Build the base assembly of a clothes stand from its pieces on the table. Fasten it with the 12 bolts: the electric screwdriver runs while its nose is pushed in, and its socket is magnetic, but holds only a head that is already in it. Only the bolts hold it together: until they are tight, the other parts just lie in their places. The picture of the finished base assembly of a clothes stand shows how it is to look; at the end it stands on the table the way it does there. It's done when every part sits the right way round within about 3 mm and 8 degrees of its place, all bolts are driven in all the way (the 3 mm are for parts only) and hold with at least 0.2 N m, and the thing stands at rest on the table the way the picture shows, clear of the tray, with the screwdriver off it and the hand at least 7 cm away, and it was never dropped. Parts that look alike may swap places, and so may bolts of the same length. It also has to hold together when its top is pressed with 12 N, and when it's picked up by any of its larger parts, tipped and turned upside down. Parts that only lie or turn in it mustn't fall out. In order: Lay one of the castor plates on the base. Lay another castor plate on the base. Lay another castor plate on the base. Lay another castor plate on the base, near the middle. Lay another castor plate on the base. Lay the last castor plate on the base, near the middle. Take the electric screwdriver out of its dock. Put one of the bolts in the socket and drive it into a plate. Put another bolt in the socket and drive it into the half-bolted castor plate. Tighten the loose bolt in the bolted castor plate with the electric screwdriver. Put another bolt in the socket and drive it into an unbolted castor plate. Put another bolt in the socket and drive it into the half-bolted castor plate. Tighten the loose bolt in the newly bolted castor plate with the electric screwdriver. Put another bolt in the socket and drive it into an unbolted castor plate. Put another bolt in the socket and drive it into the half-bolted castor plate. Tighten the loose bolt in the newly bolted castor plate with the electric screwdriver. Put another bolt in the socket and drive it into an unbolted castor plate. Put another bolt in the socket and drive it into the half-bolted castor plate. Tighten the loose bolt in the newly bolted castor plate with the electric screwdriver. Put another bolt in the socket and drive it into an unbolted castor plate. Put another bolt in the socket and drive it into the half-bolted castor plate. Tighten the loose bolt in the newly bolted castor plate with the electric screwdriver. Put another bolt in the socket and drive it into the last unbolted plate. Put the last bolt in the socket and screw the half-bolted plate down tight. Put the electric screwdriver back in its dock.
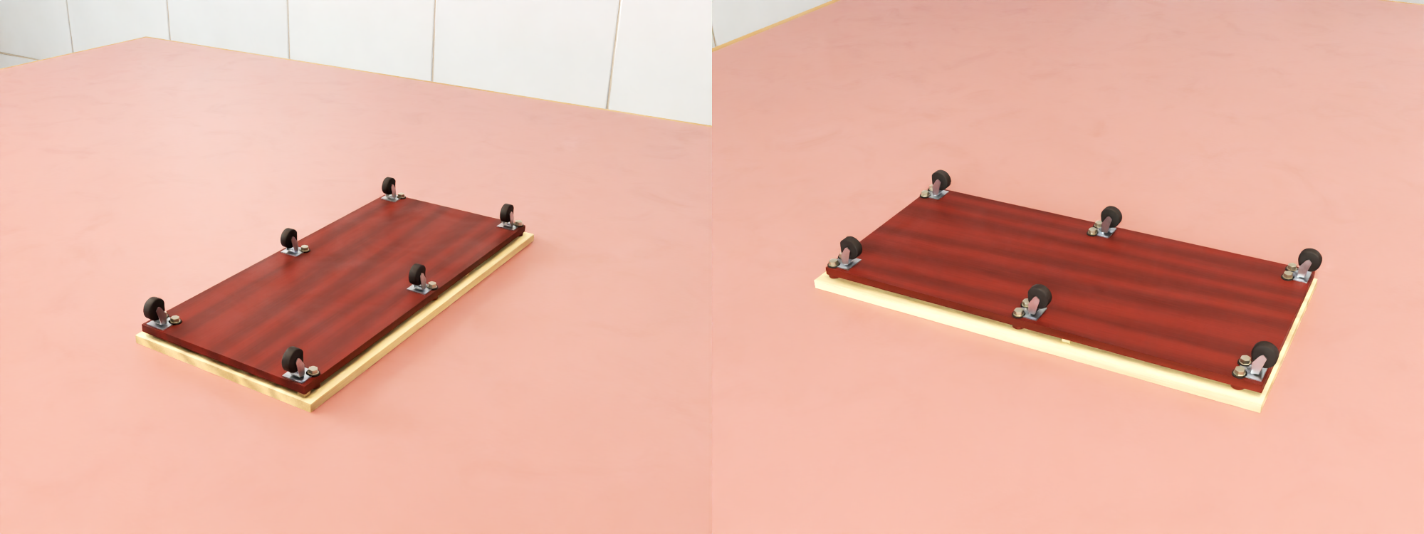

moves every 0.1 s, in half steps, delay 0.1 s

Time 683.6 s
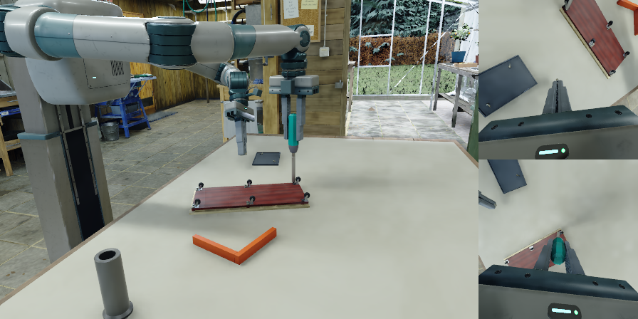C518 R537566483500600500582500442028e465497437 L496589525502587450446459426002e480529642

L415488384466528473500
L422488381467532470500
L449488377471536462500
L482490376475538457500
R496498499 L523490378482540455500
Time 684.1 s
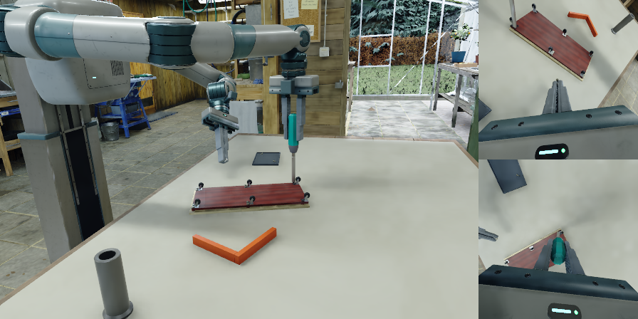C518 R537566483500600499582500442028e465497437 L483587502506573431424458450002e480542631

L555490383487540452500
R496500499 L575490385492542450500
R496502499 L583492389496542449500
R496504499 L580498398497538453500e568442403
L571506413499530460500e566430411
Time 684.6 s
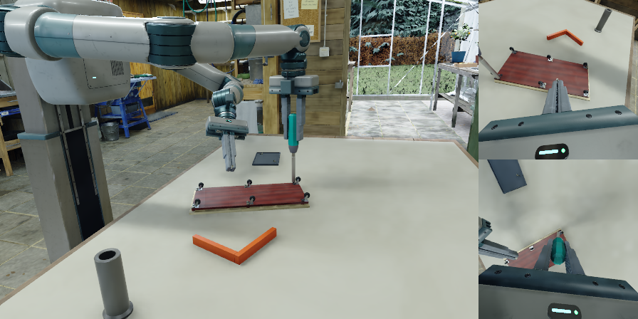C518 R537566483500600500582499442028e465497437 L494586479507565424404484477002e491538613

R496506499 L551520432500520471500e553438424
R498506499 L532532449499512481500e537456436
L516540461e524474447
L506540471e515484454
L500536479
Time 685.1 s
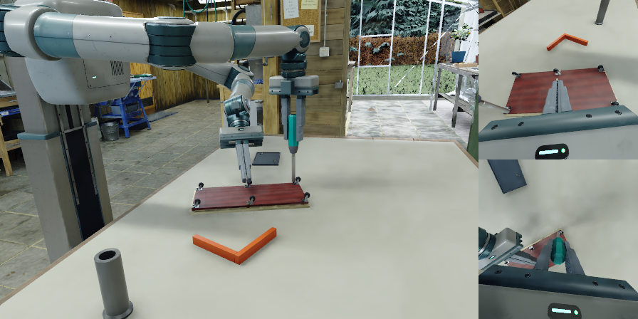C518 R537566483500600500582500442028e465497437 L502590467508563423401499489002e498530602

L500528487e508492473
L498520493
L499516498
L496514499
L496512499
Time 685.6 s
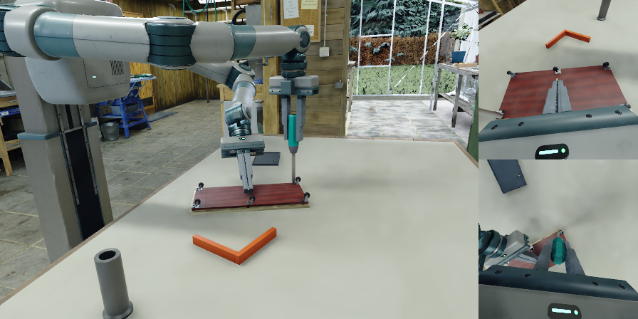C518 R537566483500600500582500442028e465497437 L503597465508563423401500489002e499529598

L496512499
L496514501502500501500
L496518501
L496520501
hold
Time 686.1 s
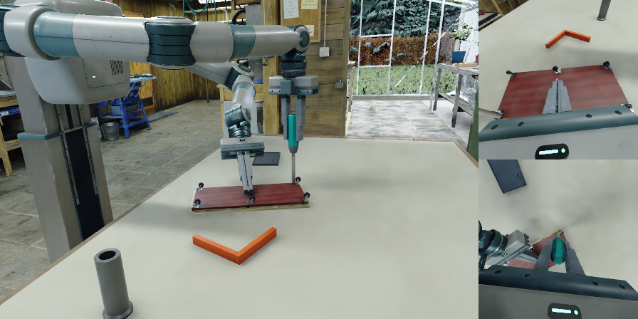C518 R537566483500600499582499442028e465497437 L503597464509562422401500489002e499530598

hold
hold
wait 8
R497506497
hold
R497508497
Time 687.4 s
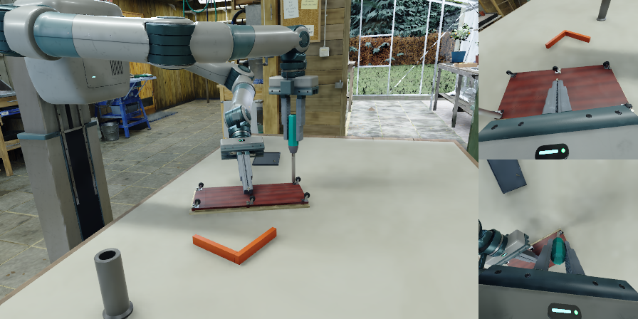C518 R537566483501600499582499442028e465497437 L503597464509561422401500489002e499530598

hold
hold
hold
hold
hold
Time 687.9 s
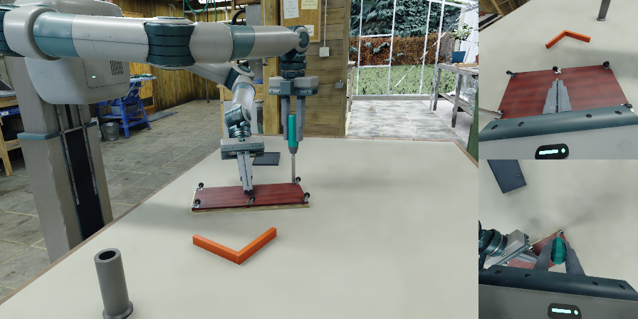C518 R537566483501600500582499442028e465498437 L503597464509561422401500489002e499530598

hold
hold
hold
hold
hold
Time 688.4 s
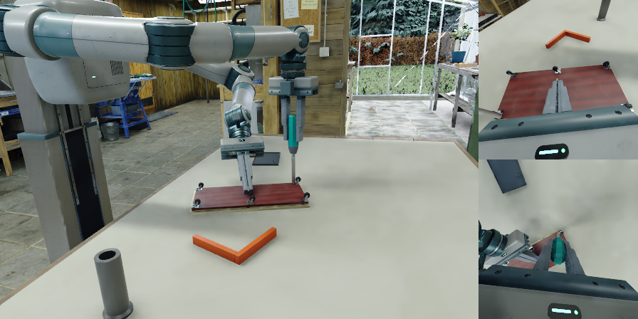C518 R537566483501600500582499442028e465498437 L503597464509561422401500489002e499530598

hold
hold
hold
hold
hold
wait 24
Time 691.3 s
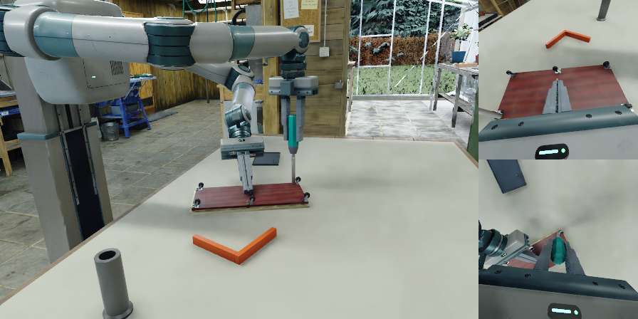C518 R537566483501600500582499442028e465498437 L503597464509562422401500489002e499530598

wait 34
R498504499
R496500499
R496496499
R496494499
R496492499
R496488499
R496482501
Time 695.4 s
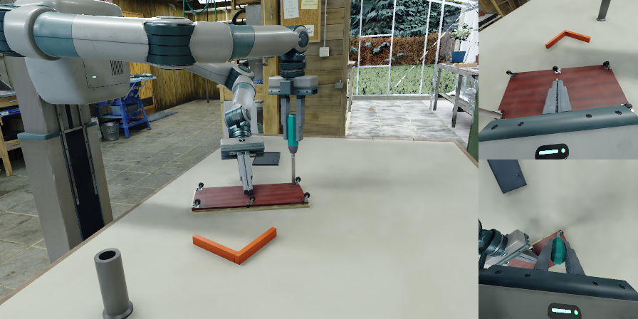C518 R537566483501600500582499442028e465497437 L503597464508562422401500489002e499530598

R494474500
R494468500
R494458498
R483448495 L496514501
R459438482 L495498503504502501500
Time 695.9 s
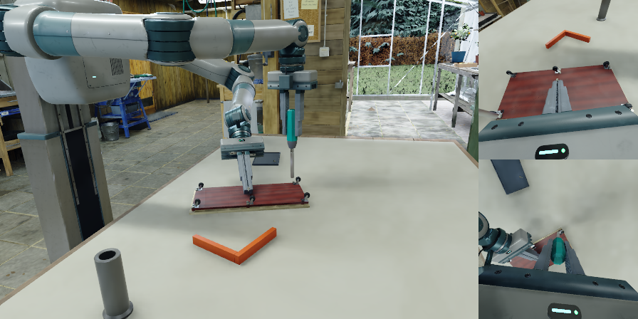C518 R536562483500600500582500442028e465495436 L503597464508562422401500489002e499530598

R434436470 L494484505499508502500e522452496
R419444457 L496476513490520505500
R411452455 L499466518479530506500
R411462455 L507464527471536506500
R412468458 L513464533463540506500e539374459
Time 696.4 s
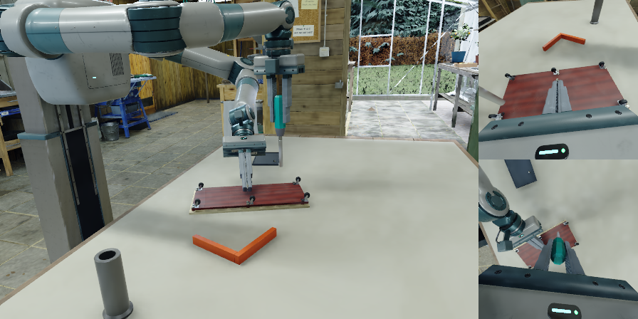C518 R524550477501600500582499442028e458490419 L502594466498557418400497500002e504516597

R414470458 L516462538457542504500
R412470458 L508466538457542504500e510472474
R410466457 L497470526459538505500e497520482
R421472462 L489478509468530503500e491546489
R445490474 L485486487479518502500
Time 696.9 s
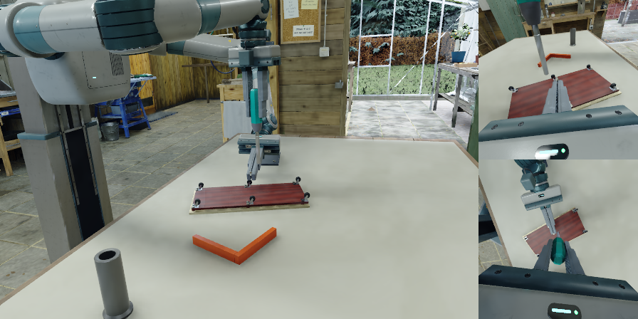C518 R509545470501600500582499442028e451488408 L505588471477535409403498524002e507506594

R467506484 L483494474
R485516494 L488496471
R492514498 L490498476
L491498481
L491498487
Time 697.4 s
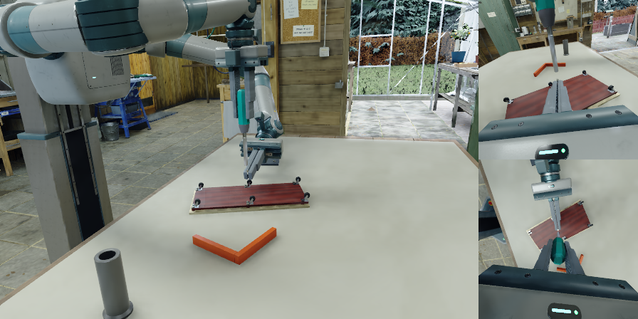C518 R502546466500600500582500442028e447489402 L503586468469526409405499532002e506513591

hold
hold
hold
L498500499
hold
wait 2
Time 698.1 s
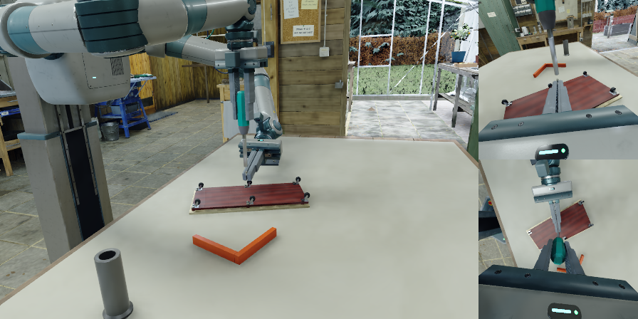C518 R502546466500600500582500442028e447490402 L502587466469526408405499532002e506513590

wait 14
R498500499
R499502498
R499506498
R497508497
R496510499
R498512499 L498496501
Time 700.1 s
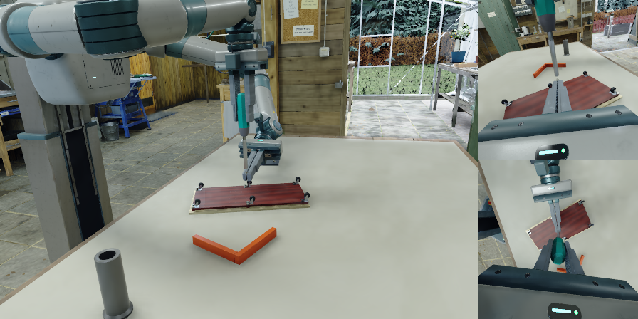C518 R502548465500600500582500442028e447491402 L502587466469526408405499532002e506513590

R500510500
R500508500
R499504502 L498498499
R498504501
hold
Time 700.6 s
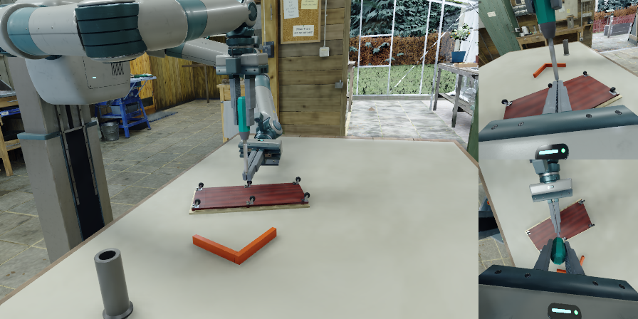C518 R502550465500600500582500442028e447492402 L502587466469526409405499532002e506513590

hold
R498496499 L498496501
hold
hold
hold
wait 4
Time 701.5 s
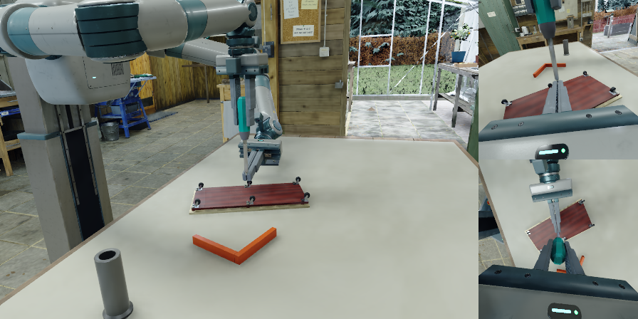C518 R502550465500600500582500442028e447492402 L502587466469526409405500532002e506513590

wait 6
R498496501
hold
hold
R494498505
R494498505500474500500
R495498503500430500500
R498498501500388500500
R498498499500362500500
R498498501499352502500
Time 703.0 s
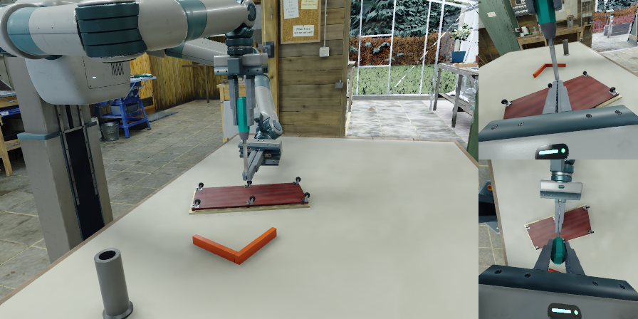C518 R502550466501600500597499476028e447491402 L502586466469526409405500532002e506513590

R498496501499348502500
R495496503499396502500
R493496502500484500500
R494496500502570501500
R497496497502622501500
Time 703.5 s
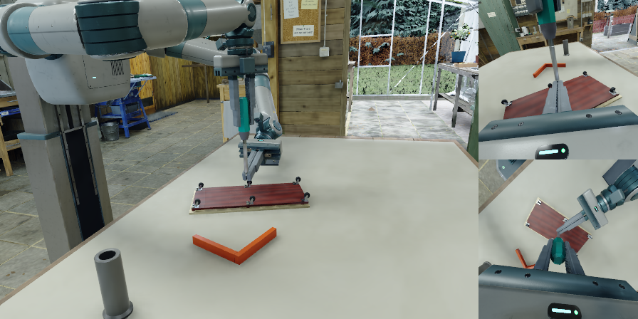C518 R502550466501600500592499540028e447491402 L502586466469526408405500532002e506513590

R499496496501644502500
R502496499499652502500
R501496502500654500500
R499498504498654499500
R495498503499654498500
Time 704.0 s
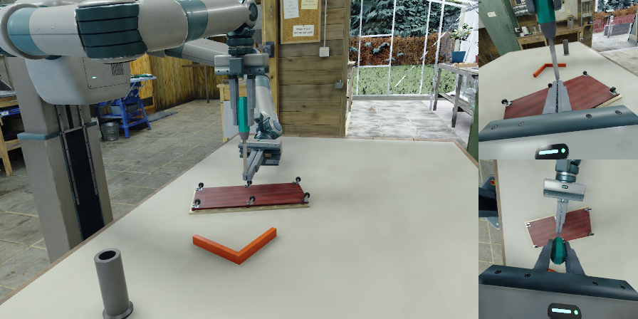C518 R502550466499600500590501456028e447492402 L502587466469526408405500532002e506513590

R492498500500654500500
R492498498500604500500
R495498496500514500500
R498498499500430500500
R498498501500378500500
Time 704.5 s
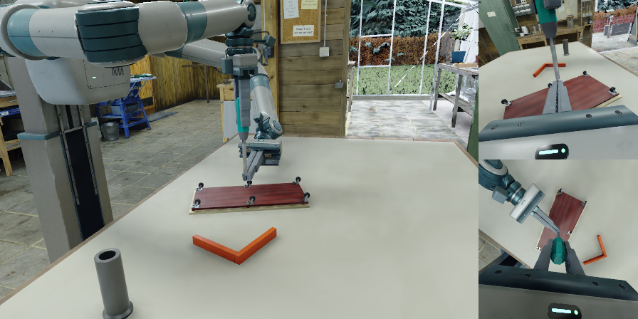C518 R501550466500600500530500405028e447493402 L502587466469526409405499532002e506513590

R499498504500382500500
R497498503500418500500
hold
hold
hold
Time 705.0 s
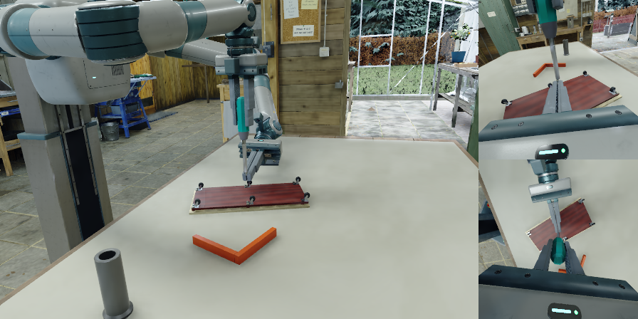C518 R502550466500600500581500442028e447493402 L502587466469526409405499532002e506513590

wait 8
R498496501
R499494502
hold
hold
R498496501
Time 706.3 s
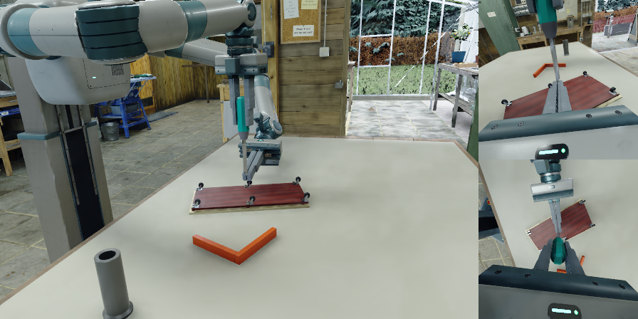C518 R502550466500600500582500442028e447492402 L502586466469526408405500532002e506513590

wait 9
R498494501
hold
hold
hold
R498496499
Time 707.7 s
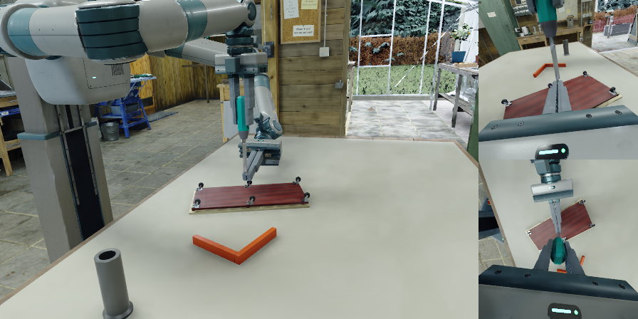C518 R502549466500600500582500442028e447492402 L502586466469526408405499532002e506513590

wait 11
R498500499
R499502498500496500500
R499504498500458500500
R498502499500412500500
R498500501500376500500
R495500503500356500500
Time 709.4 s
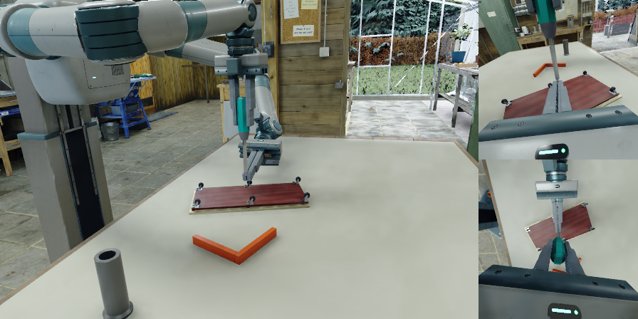C518 R502550466500600500591500458028e447492402 L502587466469526409405499532002e506513590

R495500503500350500500
R496500501500356500500
R498500499500430500500e500494500
R499500498500520500500
R500500500500596500500
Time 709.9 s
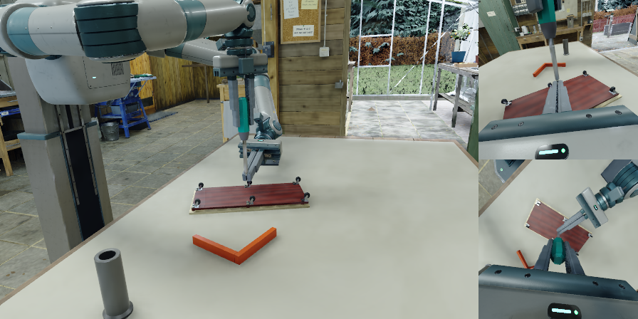C518 R502550466501600500590499544028e446491402 L502587466469526409405499532002e506513590

R498500501500634500500
R498500501500648500500
R496498499500654500500
R497498497500654500500
R497498495500654500500
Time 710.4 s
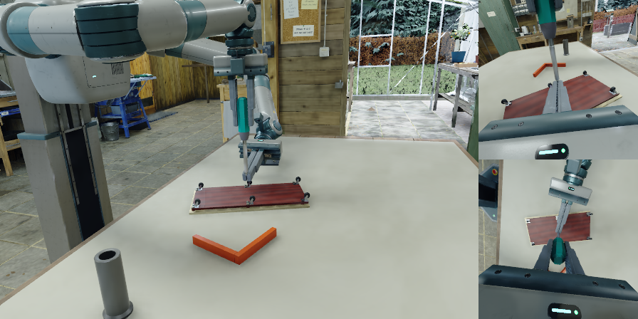C518 R502550466501600500591499458028e446492402 L502587466469526409405500532001e506513590

R499500498499654502500
R500500500499644502500
R498498501498572501500 L499498502
R497498503498480499500
R495496503498406499500
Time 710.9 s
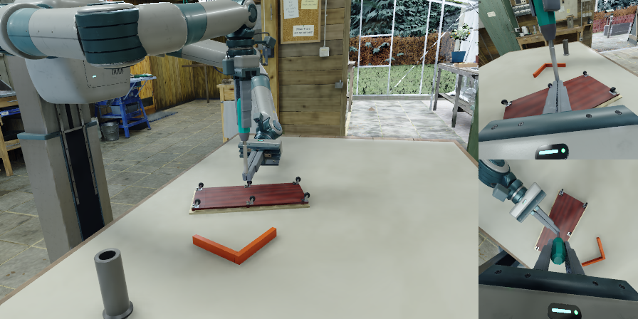C518 R502551465500600500529500404028e447494402 L502587466469526409405500532001e506513590

R496496501500372500500
R498496499499394502500
hold
hold
R498498501500490500500
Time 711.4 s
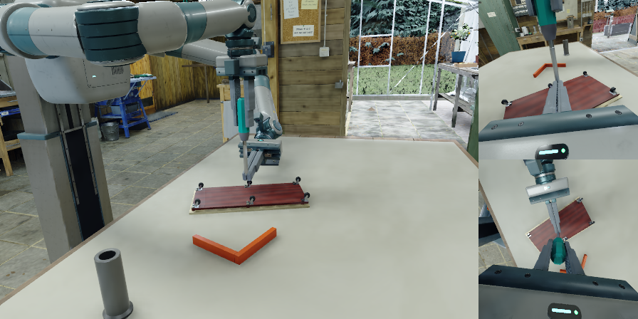C518 R502551465500600500580500440028e447493402 L502586466469526408405500532001e506513590

hold
R496496501
hold
hold
R498496499499500502500
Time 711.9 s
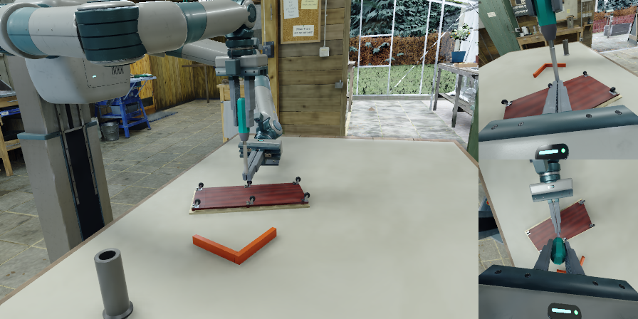C518 R502551466501600500582500442028e446493402 L502586466469526409405500532002e506513590

hold
L498498499500500500514
hold
hold
hold
hold
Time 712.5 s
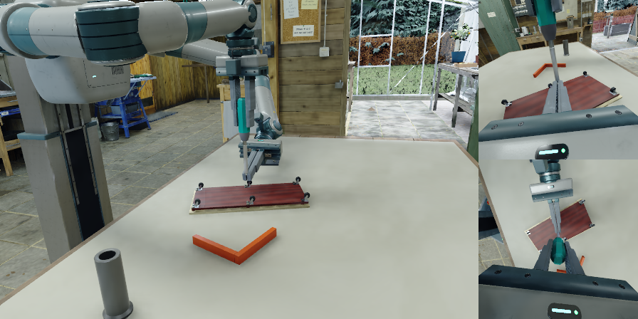C518 R502551465500600500582500442028e447493402 L502586466469526409405499532002e506513590

hold
L498498501
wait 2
L501496511
R496494501 L505494524
L509490534
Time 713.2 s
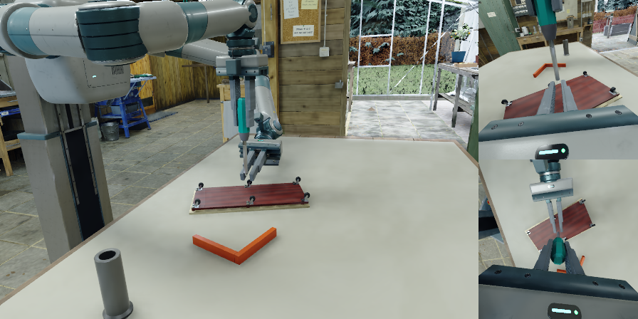C518 R502551465500600500582500442028e447493402 L502586467469526409405499532016e506513591

L512488537
R498494499 L509490528
hold
hold
L499496502
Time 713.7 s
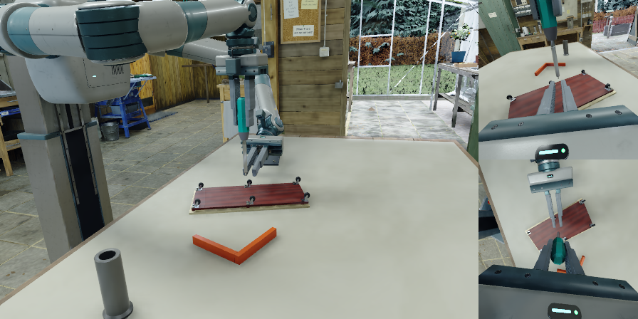C518 R502550465500600500582500442028e447493402 L504585472469526408405499532016e506511595

hold
hold
hold
hold
hold
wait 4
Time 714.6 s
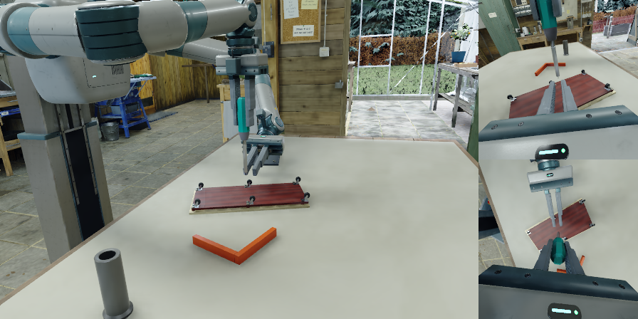C518 R502550465500600500582500442028e447493402 L504585472469526409405499532016e506511595

hold
hold
hold
hold
hold
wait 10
